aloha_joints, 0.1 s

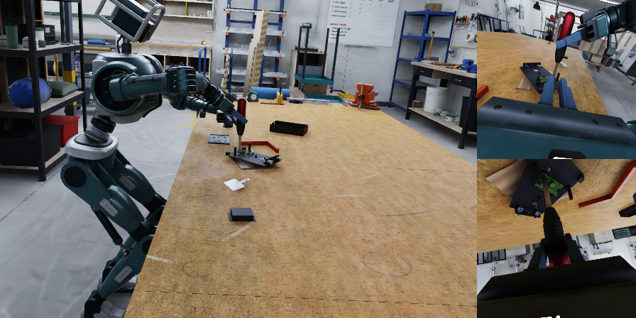R joints 106 40 -104 129 -137 73 -90, 492 -90 165, 79 14 -60, -17 98 0, 34. L joints 39 52 -52 106 -36 37 -83, 459 71 115, 19 -98 -5, -98 -19 1, 12. Torso joints 260. Base. Camera 434 -1713 511, 3 95 -30, 100 -1 6
[0.673, 0.914, -0.905, 1.842, -0.625, 0.642, -1.449, 0.11, 1.849, 0.699, -1.808, 2.248, -2.389, 1.275, -1.565, 0.31, 0.260, 0.000, 0.000, 0.000]

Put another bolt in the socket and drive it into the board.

[0.675, 0.913, -0.905, 1.841, -0.626, 0.642, -1.448, 0.11, 1.842, 0.698, -1.814, 2.248, -2.394, 1.274, -1.563, 0.00, 0.260, 0.000, 0.000, 0.000]
